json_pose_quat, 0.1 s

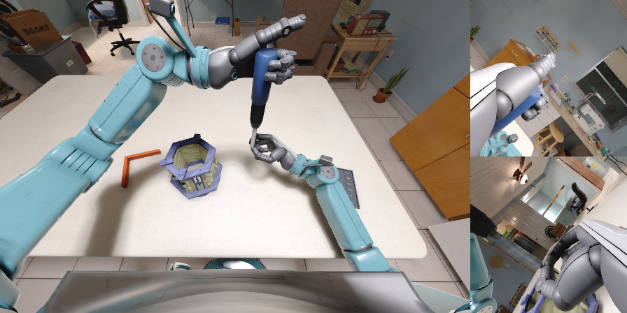R 437 -39 176, -24 95 19, 97 24 2, 0, tips 18 41 106, 20 53 107, 7 45 63. L 391 -82 403, -74 -67 3, -67 74 5, 0, tips 66 -95 79, 22 -46 81, 5 -44 79. Base. Head 0 55. Camera 167 0 525, 57 0 -82, 0 -100 0
{"right": {"position": [0.437, -0.039, 0.176], "rotation": [0.605, -0.387, -0.506, -0.478], "gripper": 0.000, "thumb": [0.018, 0.041, 0.106], "index": [0.020, 0.053, 0.107], "middle": [0.007, 0.045, 0.063]}, "left": {"position": [0.391, -0.082, 0.403], "rotation": [0.674, 0.269, -0.644, 0.241], "gripper": 0.000, "thumb": [0.066, -0.095, 0.079], "index": [0.022, -0.046, 0.081], "middle": [0.005, -0.044, 0.079]}, "base": [0.000, 0.000, 0.000], "head": [0.002, 0.961]}

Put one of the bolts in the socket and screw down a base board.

{"right": {"position": [0.438, -0.040, 0.177], "thumb": [0.019, 0.044, 0.105], "index": [0.020, 0.050, 0.106]}, "left": {"rotation": [0.673, 0.269, -0.646, 0.241], "thumb": [0.065, -0.095, 0.079], "index": [0.022, -0.047, 0.077], "middle": [0.005, -0.044, 0.074]}}
